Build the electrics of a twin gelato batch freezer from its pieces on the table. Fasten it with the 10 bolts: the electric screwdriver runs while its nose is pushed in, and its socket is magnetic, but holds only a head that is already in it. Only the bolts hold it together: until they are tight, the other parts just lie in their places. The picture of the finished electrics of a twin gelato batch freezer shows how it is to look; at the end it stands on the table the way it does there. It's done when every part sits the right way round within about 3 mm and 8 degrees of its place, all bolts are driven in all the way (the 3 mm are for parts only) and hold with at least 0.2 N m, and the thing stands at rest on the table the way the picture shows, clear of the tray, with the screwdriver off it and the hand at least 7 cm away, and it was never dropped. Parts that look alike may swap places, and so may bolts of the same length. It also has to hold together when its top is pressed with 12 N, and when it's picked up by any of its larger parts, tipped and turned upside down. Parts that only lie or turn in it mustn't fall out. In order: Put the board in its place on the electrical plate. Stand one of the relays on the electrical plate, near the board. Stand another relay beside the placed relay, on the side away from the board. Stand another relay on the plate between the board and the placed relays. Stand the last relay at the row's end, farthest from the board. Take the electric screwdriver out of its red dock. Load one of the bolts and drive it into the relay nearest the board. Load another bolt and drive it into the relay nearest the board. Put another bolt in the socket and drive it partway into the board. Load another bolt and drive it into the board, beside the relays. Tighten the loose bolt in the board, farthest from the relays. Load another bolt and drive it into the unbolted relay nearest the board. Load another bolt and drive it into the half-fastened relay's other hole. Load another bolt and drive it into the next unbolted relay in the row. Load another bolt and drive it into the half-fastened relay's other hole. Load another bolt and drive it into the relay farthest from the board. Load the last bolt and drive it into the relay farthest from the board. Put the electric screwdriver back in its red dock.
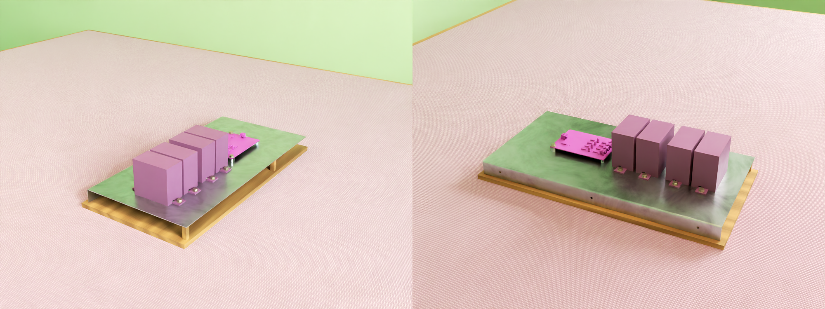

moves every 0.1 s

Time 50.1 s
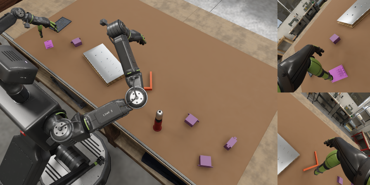C557 R482703447500600500563500577096t515488623i521606624m504606625r487607622l472604602e489693365 L338754531505600503412506454088t515507624i522399626m504409625r490460566l479461560e275709456

Lm502487500
Lm501493500
hold
hold
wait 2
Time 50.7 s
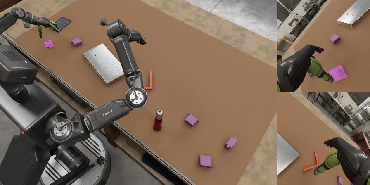C557 R482703447500600500563500577096t515488623i521606624m504606625r487607622l472604602e489693365 L338754531505600503412506454096t515512623i523394624m506394625r490460566l479461560e275709456

L499499498500497500500
L499499498500494500500
L498499497499490500500
L498498497499486500500
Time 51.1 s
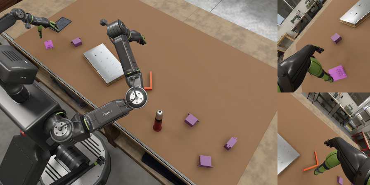C557 R481703447500600500563500577096t515488623i521606624m504606625r487607622l472604602e489693365 L338755531505600503416505446096t515512623i523394624m506394625r490460566l479461560e274707455

L497497497499483500500
L497498497499482500500t500490501i500508501m500508500
L497498497499481500500i500512501m500511500
L497498497500481500500t500492501i500507501m500505500
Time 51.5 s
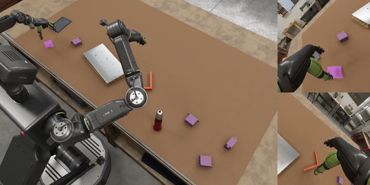C557 R482703447500600500563500577096t515488623i521606624m504606625r487607622l472604602e489693365 L336754530504600502433504426088t515504624i523402625m506401625r490460566l479461560e272701452

L497498497500481500500i501503500m500504500
L497498497499481500500t500494501i500502500r500500499l500500499
L497498498499481501500t500490501i500505501m500505500r500500498l500500498
L497498498499481501500t500501500i500499500m500501500r500500499l500500499
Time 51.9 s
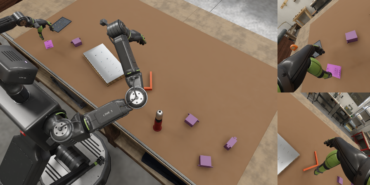C557 R482703447500600500563500577096t515488623i521606624m504606625r487607622l472604602e489693365 L335754529503600502456503410076t515497625i523407626m506405625r490460565l479461559e272697451

L497498498499481500500i500499500r500500501l500500501
L498498497499481500500
L498499497500481500500
L497498498500481501500
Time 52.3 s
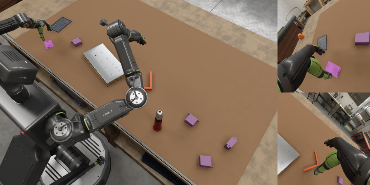C557 R482703447500600500563500577096t515488623i521606624m504606625r487607622l472604602e489693365 L334754528502600502483502401081t515501625i523406626m506405625r490460566l479461560e272699452

L497498498499481501500
L497499498499481500500
L497499498500482501500
L497499497500482501500
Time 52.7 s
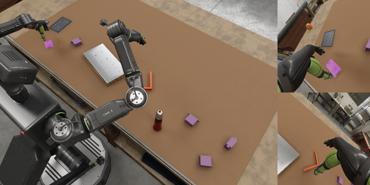C557 R482703447500600500563500577096t515488623i521606624m504606625r487607622l472604602e489693365 L332754528501600501508501400081t515501625i523406626m506405625r490460566l479461560e274706455

L498498496500481501500
L498501497500482501500
L498508498500486501500
L498516498499489500500
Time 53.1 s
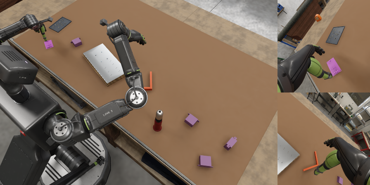C557 R482703447500600500563500577096t515488623i521606624m504606625r487607622l472604602e489693365 L331755527500600501536501407081t515501625i523406626m506405625r490460566l479461560e278715458

L499523498499493500500
L500526498500497501500
L500521498
L500513498
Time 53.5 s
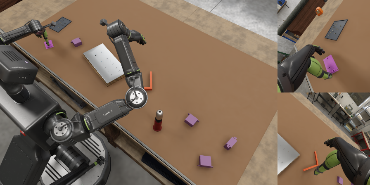C557 R481703447500600500563500577096t515488623i521606624m504606625r487607622l472604602e489693365 L331766527499600501542501409081t515501625i523406626m506405625r490460566l479461560e279719459

L500505498
hold
hold
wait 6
L500499500
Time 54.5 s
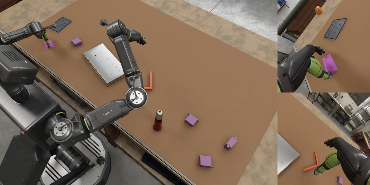C557 R482703447500600500563500577096t515488623i521606624m504606625r487607622l472604602e489693365 L331768527499600501542501409081t515501625i523406626m506405625r490460566l479461560e279719459

L500500500
L500501500
L500502499
L500503499
